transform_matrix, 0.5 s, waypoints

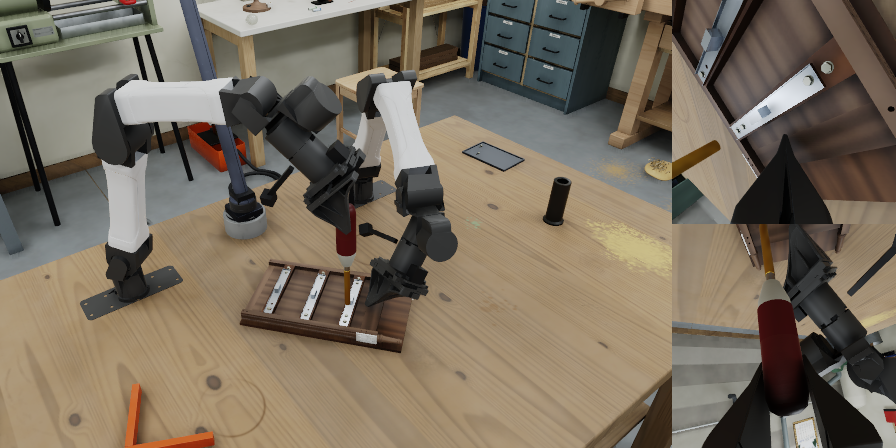R 407 -3 244, 54 47 -70, -66 76 0, 35. L 403 53 32, 6 -59 -81, 21 80 -56, 0. Camera 1027 -464 782, -67 47 -58, 59 81 -2
right matrix: -0.527 -0.655 0.541 0.407 -0.458 0.756 0.468 -0.003 -0.716 -0.001 -0.699 0.244; gripper: 0.035
left matrix: -0.976 0.211 0.056 0.403 0.140 0.799 -0.585 0.053 -0.168 -0.563 -0.809 0.032; gripper: 0.000

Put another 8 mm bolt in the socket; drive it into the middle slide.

right matrix: -0.557 -0.589 0.585 0.395 -0.333 0.804 0.492 -0.001 -0.761 0.080 -0.644 0.259; gripper: 0.030
left matrix: -0.974 0.220 0.055 0.405 0.147 0.800 -0.582 0.053 -0.172 -0.559 -0.811 0.040
